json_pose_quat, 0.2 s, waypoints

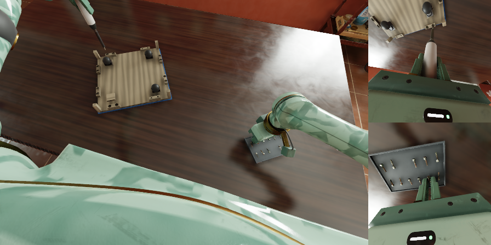R 403 -178 775, 0 0 -100, -62 79 0, 8. L 635 549 980, 31 0 -95, 0 100 0, 30. Base. Camera 137 18 1322, 42 13 -90, 29 -96 0
{"right": {"position": [0.403, -0.178, 0.775], "rotation": [0.000, 0.325, -0.946, -0.002], "gripper": 0.008}, "left": {"position": [0.635, 0.549, 0.980], "rotation": [0.155, -0.001, 0.988, 0.000], "gripper": 0.030}, "base": [0.000, 0.000, 0.000]}

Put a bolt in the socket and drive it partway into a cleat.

{"right": {"position": [0.403, -0.179, 0.775], "gripper": 0.009}, "left": {"position": [0.634, 0.549, 0.980], "gripper": 0.000}}
